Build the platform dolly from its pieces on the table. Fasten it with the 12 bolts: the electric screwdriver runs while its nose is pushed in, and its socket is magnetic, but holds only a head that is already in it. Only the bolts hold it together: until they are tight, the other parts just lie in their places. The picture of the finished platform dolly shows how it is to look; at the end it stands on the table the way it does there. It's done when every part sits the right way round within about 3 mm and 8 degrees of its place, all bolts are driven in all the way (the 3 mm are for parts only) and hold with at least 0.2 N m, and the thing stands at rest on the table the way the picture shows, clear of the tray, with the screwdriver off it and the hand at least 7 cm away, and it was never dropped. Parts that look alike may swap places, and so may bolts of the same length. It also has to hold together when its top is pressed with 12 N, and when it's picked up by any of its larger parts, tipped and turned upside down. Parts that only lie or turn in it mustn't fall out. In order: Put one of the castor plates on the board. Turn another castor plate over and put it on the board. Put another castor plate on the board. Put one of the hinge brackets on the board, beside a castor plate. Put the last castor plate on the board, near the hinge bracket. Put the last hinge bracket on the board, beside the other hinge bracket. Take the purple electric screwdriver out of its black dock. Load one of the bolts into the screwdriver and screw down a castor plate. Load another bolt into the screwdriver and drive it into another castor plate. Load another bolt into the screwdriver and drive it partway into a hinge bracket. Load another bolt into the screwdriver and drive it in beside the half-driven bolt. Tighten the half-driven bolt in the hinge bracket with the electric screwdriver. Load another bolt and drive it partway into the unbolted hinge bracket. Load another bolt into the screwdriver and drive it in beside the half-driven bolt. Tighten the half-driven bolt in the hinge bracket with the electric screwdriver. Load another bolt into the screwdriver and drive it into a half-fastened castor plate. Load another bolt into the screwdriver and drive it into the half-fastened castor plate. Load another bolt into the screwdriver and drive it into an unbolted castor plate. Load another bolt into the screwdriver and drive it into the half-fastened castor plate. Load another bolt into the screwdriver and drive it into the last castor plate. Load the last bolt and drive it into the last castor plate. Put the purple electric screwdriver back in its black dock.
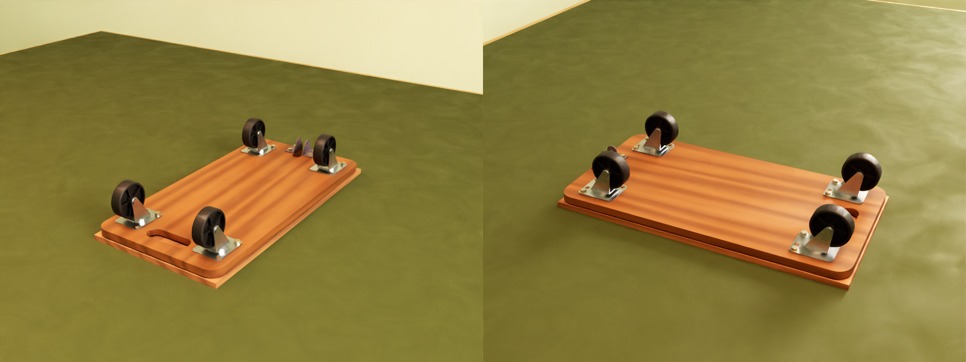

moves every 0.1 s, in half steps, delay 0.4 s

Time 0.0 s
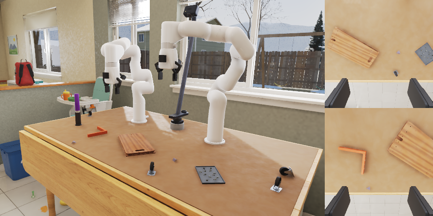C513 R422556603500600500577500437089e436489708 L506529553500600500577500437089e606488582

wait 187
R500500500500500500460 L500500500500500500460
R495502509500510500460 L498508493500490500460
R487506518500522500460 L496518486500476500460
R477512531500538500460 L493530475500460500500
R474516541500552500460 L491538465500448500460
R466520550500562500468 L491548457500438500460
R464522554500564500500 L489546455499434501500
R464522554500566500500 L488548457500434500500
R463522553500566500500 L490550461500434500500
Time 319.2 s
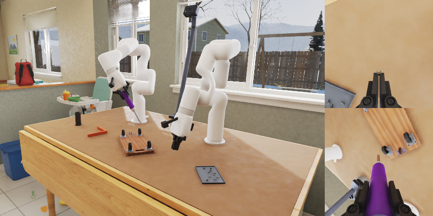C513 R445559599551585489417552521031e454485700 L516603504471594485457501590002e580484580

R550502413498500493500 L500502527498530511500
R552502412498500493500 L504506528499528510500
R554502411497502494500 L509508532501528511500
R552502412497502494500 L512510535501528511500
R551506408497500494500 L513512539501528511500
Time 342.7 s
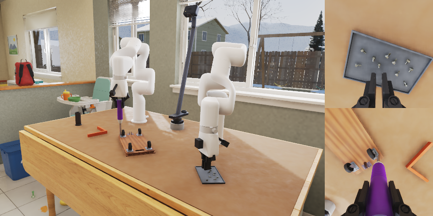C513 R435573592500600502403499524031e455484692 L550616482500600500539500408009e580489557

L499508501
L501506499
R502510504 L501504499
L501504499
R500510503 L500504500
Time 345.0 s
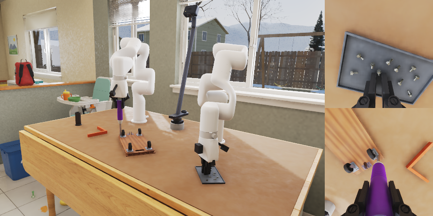C513 R435574592500600501403500524031e455484692 L550621482500600500539500408009e581491553

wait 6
L500504500500500500495
L500504500500500500495
L500504500500500500495
hold
hold
hold
L503500500
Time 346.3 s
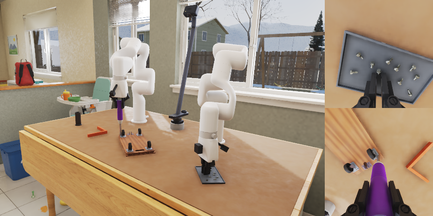C513 R435574592500600501403500524031e455484692 L550621482500600500538500408003e580491553

L503496500
L503490500
L499486499
L499490501
hold
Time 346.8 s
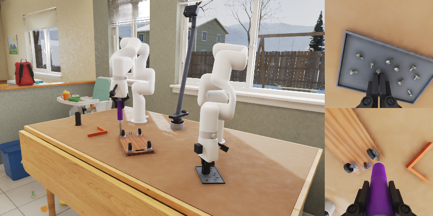C513 R435574592500600501403500524031e455484692 L550621482500600500539500408002e581491553

hold
hold
hold
hold
hold
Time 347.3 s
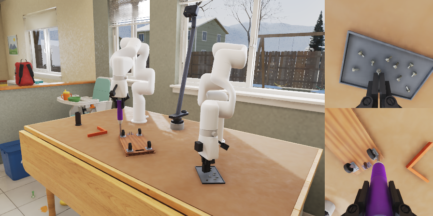C513 R435574592500600501403500524031e455484692 L550619482500600500539500408002e580490555

hold
hold
hold
hold
hold
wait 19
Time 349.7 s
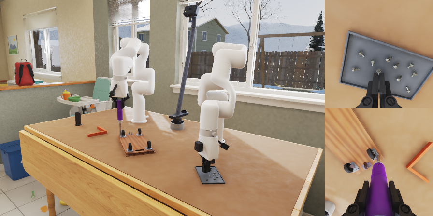C513 R435574592500600501403500524031e455484692 L550619482500600500539500408002e580490555

R500506503
R502502504
R502500504
hold
R500504503
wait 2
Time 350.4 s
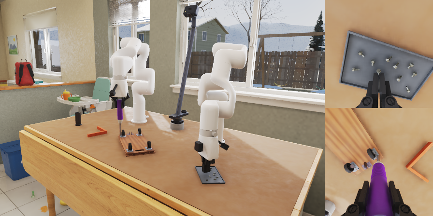C513 R435573592500600501403499524031e455484693 L550619482500600500539500408002e580490555

hold
hold
hold
hold
hold
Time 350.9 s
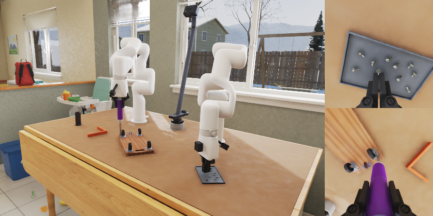C513 R435573592500600501403499524031e455484693 L550619482500600500539500408002e580490555

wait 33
R500506503
R500508503
R499508504
R500508506
hold
R502508504
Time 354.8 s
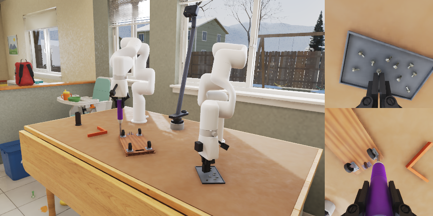C513 R435573592500600501403499524031e455484693 L550619482500600500539500408002e580490555

R500510503
hold
hold
hold
R500510506
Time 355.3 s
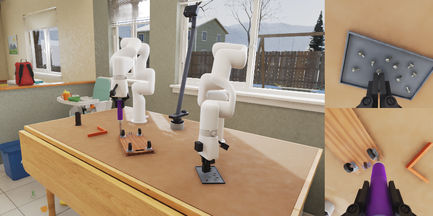C513 R435574592500600500403499523031e455484693 L550619482500600500539500408002e580490555

hold
hold
R500510503
hold
hold
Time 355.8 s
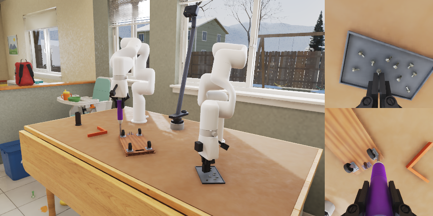C513 R435574592500600500403500524031e456484693 L550619482500600500539500408002e580490555

Re511500494
hold
hold
hold
hold
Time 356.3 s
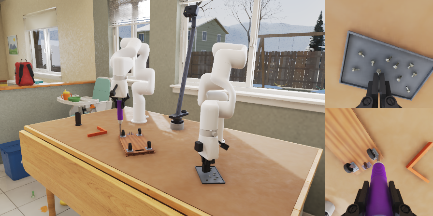C513 R435574592500600501403500524031e456484693 L550619482500600500539500408002e580490555

hold
hold
hold
hold
hold
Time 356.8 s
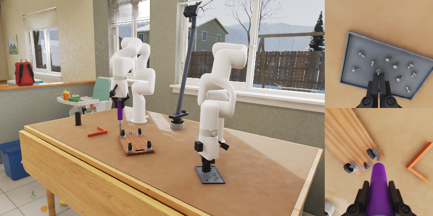C513 R435574592500600501403500524031e457484693 L550619482500600500539500408002e580490555

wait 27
R496506504 L500488500
R489500503501500496500 L497472500
R475500507500500492500 L494458497499504499500
R462504509499500486500 L494452497500510497500
R455508513496500483500 L484446488501522496500
R453512514496502480500 L472442477503538494500
R451516515495502479500 L460438472502550491500
R453516514496500480500 L460438472502556491500
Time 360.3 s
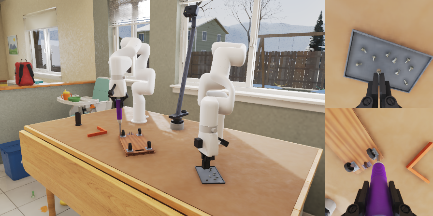C513 R432573593506600499403506524031e456484692 L549613482501600499537499407002e580488561

R453516514496500480500 L456440474501558490500
R454520512496500480500 L459438474499558489500
R457520512496500480500 L457444479498558490500
R462520509498500482500 L464450481497558492500
R476510505498500487500 L470462486497556492500
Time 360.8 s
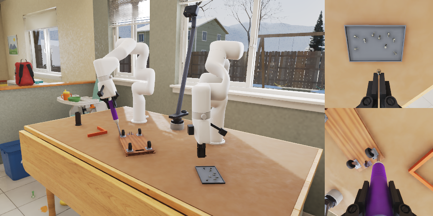C513 R420576596531595493408531523031e452484687 L541596476507600499496499400002e578488562

R490498505498500493500 L467470489497556492500
R500484500500500497500 L470476494495556493500
R499472499 L474482498494558492500
R494458500 L476490503493556493500
R490446502 L475496507491558495500
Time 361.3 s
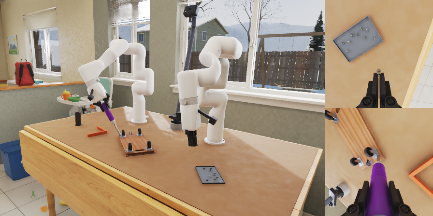C513 R412579598548587488416550521031e446485680 L531583471513599490444499417002e576488563

R496434496 L479496508491556498500
R506430487500500497500 L481498512491556498500
R531444466498498496500 L482500516491558498500
R554468444500498494500 L483500519490558499500
R572488433500498494500 L488500522490556502500
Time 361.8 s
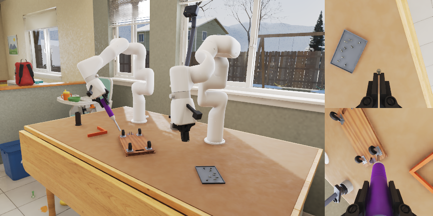C513 R411569598549586489416550521031e447485683 L524580471510597477409500458002e575486568

R577492433500500494500 L488500525490558502500
R577492433497502494500 L489498527490558502500
R577494433497500494500 L489500533492558503500e498498547
R576496434498500496500 L488504537492558503500
R579496434500500494500 L491510540490558505500
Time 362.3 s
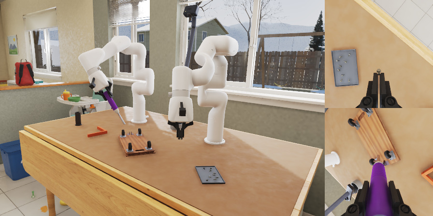C513 R423559586552585489418553520031e448485680 L519579476496594467401500511002e575485579

R580502432498500493500 L495516547492558506500
R576500431 L497520551493558507500
R576502431497502494500 L500526557493558507500
R579504431497500494500 L506536562496558507500
R579508431497500494500 L508546569496560507500
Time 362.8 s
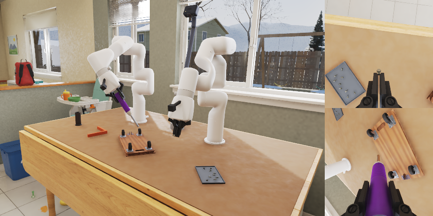C513 R445559567556582488420557520031e448487671 L516581486475591467421500561002e577484590

R582510434497500494500 L509552568496558510500
R567512442498502496500 L510556569498558509500
R556514448498502496500 L514558574500558508500
R538508461498500496500 L512554573500556508500
R524502473 L510548566500552508500
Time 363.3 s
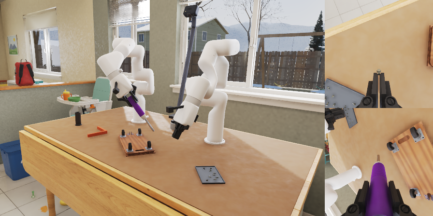C513 R466560549559580487423561519031e449491659 L517590503454587482464500593002e584484592

R512498484 L503532554500542508500
R514496488 L495516544502530504500
R509496490 L489498527501518501500
R507496490 L485484513
R505498494 L486484504
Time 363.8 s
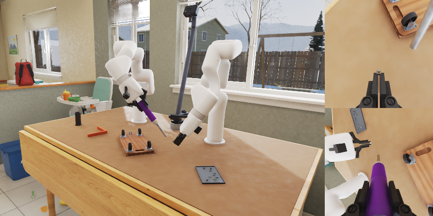C513 R477563538561578486424562519031e449495650 L520604521444583507514500599002e584484587

R504496498499500499500
L500500500
hold
hold
hold
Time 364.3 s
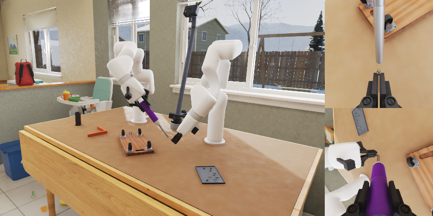C513 R480563536561578487424563519031e450496649 L517603526445582514525500597002e585484589

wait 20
L499498501
L492494503
L487490505
L489488503
L493490502
L494492500
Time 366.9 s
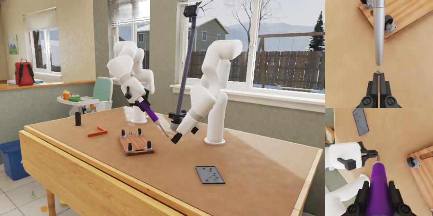C513 R480563536561578486424563519031e450496649 L517602527445582514524500597002e585484589

L494494500
hold
hold
hold
hold
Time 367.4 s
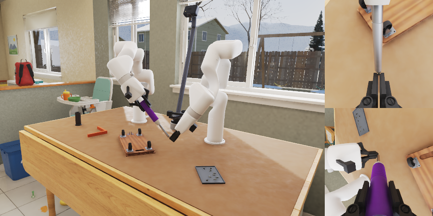C513 R480562535561578486424563519031e450496649 L515600527445582514524500597002e586484590

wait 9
L499498499
L497498497
L497498494
L497500494
R504502501499496499500 L497500497
R504502501492486500500 L499498501
R504500501480474504500
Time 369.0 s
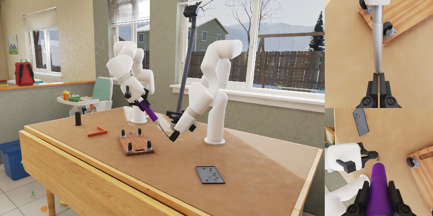C513 R479562535561578486424563519031e450496649 L515600527445582514525500597002e585484590

R504502501469460507500
R504502501457446509500
R503502500447432511500
R504500501445430513500
R504500501447432514500
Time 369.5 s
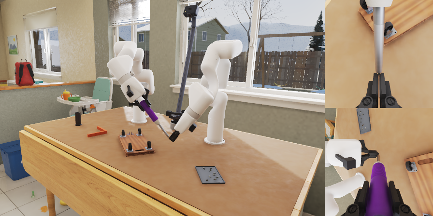C513 R480562535561578485421561496031e449496650 L514600527445582514525500597002e585484590

R504500501452442511500
R503502500466458507500 L500498500
R503502500480472504500
R503500500490486502500
hold
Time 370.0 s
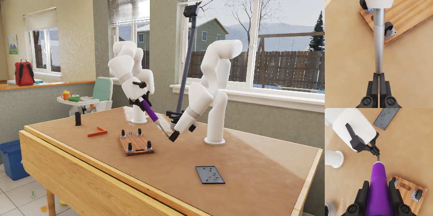C513 R480562536560578484439532427031e448495651 L514600527445582514524500597002e585484590

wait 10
L500498500
L503496500
hold
R500502500501502499500
R500502500510512498500 L499498501
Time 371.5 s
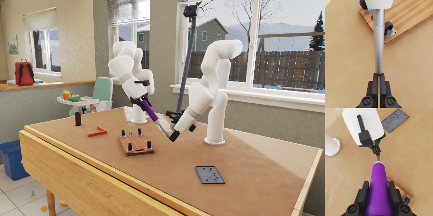C513 R480562536560578484449523417031e448495650 L515600527445582514525500597002e585484590

R500502500520524496500e511500497
R501502499531540493500 L497496500
R499500499542554489500 L498498496
R499500499552564488500 L497500497
R500502500556568486500
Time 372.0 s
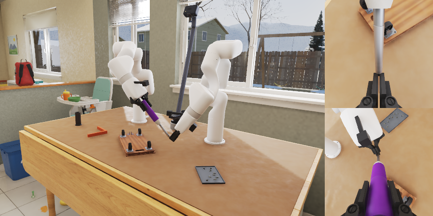C513 R481562536561578485442530424031e448495650 L515600527445582514525500597002e586484590

R499500501556568486500 L499500501
R499500501549560488500 L500500503
R500498500536544490500
R500498500522528493500 L501498499
R500498500511512497500
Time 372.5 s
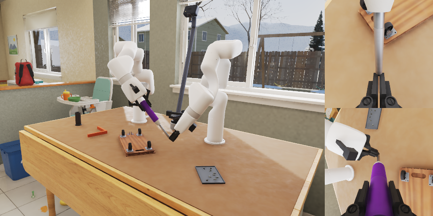C513 R480563535561578485421560489031e450496649 L514600527445582514525500597002e585484590

hold
hold
hold
hold
hold
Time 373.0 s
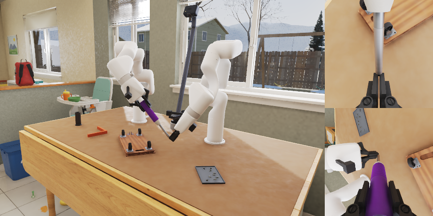C513 R480562535561578486425563519031e450496649 L514600527445582514525500597002e585484590

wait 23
L499502499500500500506
hold
L500500500
hold
hold
L508512500
L520526496
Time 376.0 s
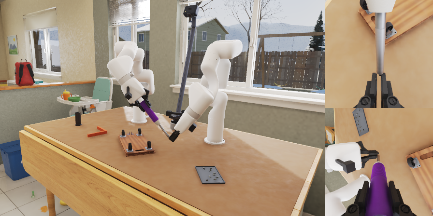C513 R480563536561578486425563519031e450496649 L514600527445582514525500597012e585484590

R497494506 L529522489500494500500
R495488517500500500500 L531502477499486499503
R489478530499500501500 L525464469498476496500
R482472541500500503500 L510426466500470494500e528510574
R479466553502500504500 L498400460500466494496
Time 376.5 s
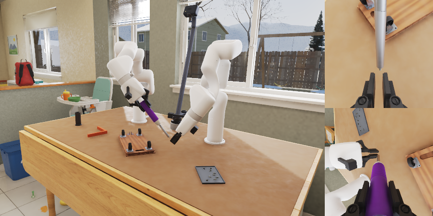C513 R480563536561578487425563519031e450496649 L518604526444582513523500597012e584484588

R476462565503500506500 L495398463501464493500
R475468572503500508500 L495400461500464494500
R468480574503500511500 L495406463501464493500
R468492574504500514500 L498406463501462493500
R468496571504500517500 L500404462501462493500
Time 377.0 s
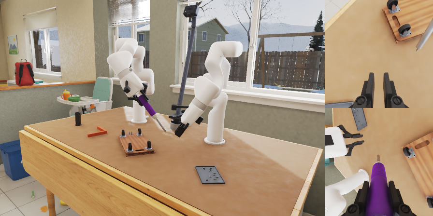C513 R476555549558580487422560520031e451489662 L521584516447585497495500600009e590487604

R468498574505500521500 L502400459503456494500
R464500573507500522500 L504402457504452493500e463504517
R465500574507500525500 L506406454505444491500
R469500569508500526500 L509420454508440491500
R474500568508500526500 L510436453508436491500
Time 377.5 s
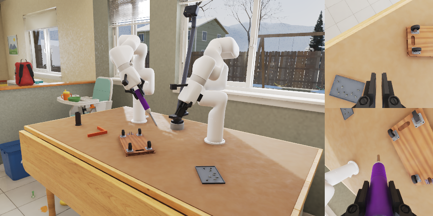C513 R467553568546588489414547522031e453485680 L521558506456588480459500591009e588490615

R476500559508500526500 L511456458507438493500
R479502556508498526500 L512478463508436494500
R483504552507498528500 L515490465510436495500
R482508546507500525500 L516502471511436497500e464494465
R488514537505500521500 L517500472510436498500
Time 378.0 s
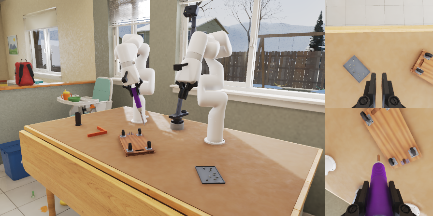C513 R459553587523597496406523525031e457484696 L523539494478592467417500555009e576489613

R490524526504500514500 L519502476510436498500
R497536516503500508500 L523502478511434499500
R496542507 L520502481510436501500
R499544501 L523500480509436502500
R500536500 L523508486510436504500
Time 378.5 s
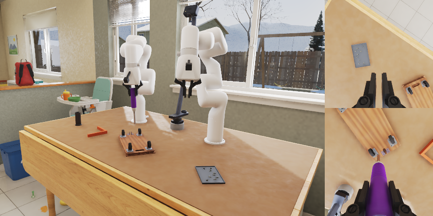C513 R455557598502600501403502525031e459486705 L528537486500595470400499498009e568487603

R501526501 L526524492512436505500
R500510500 L527548497510438507500e500498473
L530570500507436507500
L530588503506438508500
L527596506503442508500
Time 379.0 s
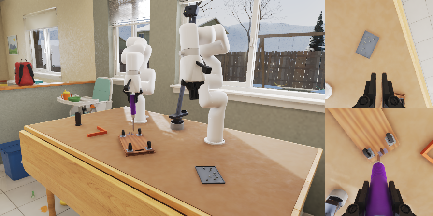C513 R454567600500600502403500525031e459485703 L534540481511598484419500441009e568485590

L524602509503448508500
R500498500500500503500 L523602507502456507500
L523602507502460507500
L523606510502462507500
L523602510499464507500
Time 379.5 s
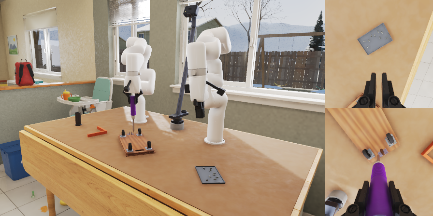C513 R454568600500600502403500525031e459485703 L542563482510599496463500407009e569485585

L519602509497464506500
L522598509497464506500
L523596510497464506500
L519582509497472506500
L513570509499480504500e546512452
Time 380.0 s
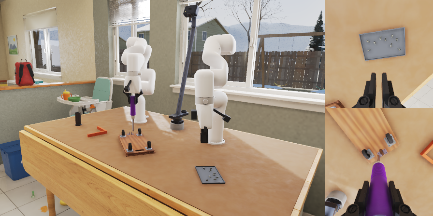C513 R454568600499600502403499525031e460485703 L548591484504600500499500400009e575485576

L506558505
L504546501
L499526499497500500500
hold
hold
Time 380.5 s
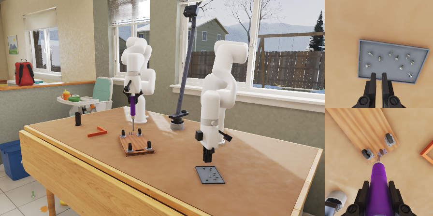C513 R454568600499600502403499525031e460485703 L552612487500600501522500402009e587488562

hold
hold
hold
hold
hold
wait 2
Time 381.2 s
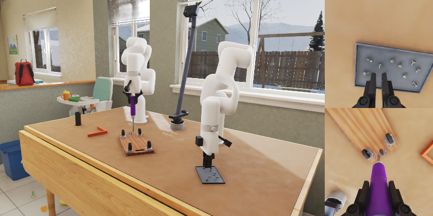C513 R454568600499600502403499525031e460485703 L552616487500600499522499402009e589489559

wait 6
R498504496
R497512494
R499514499
R500510500
R501504499
R501504499
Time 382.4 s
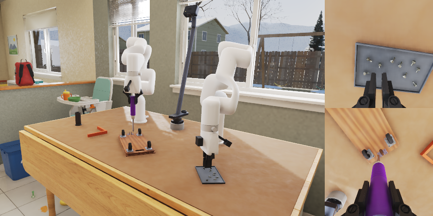C513 R454569599499600502403499525031e459485702 L552616487500600499522499402009e589489559

hold
hold
hold
hold
hold
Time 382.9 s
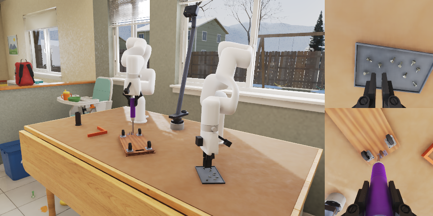C513 R454571599499600502403499525031e459485702 L552616487500600499522499402009e589489559

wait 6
R500500500
R500498500
R499498499
hold
R497498497
hold
hold
R501496499
